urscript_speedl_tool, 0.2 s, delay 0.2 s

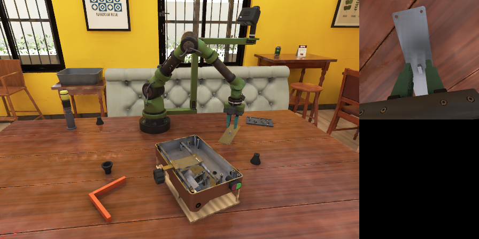R 279 494 1011, -1 100 0, 89 1 -46, 26. Camera 535, 0 42 91, 100 -1 0

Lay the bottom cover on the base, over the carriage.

speedl(in_tool([-0.014, -0.001, 0.041, 0.01, 0.00, 0.01]), a=5)
rq_move(183)
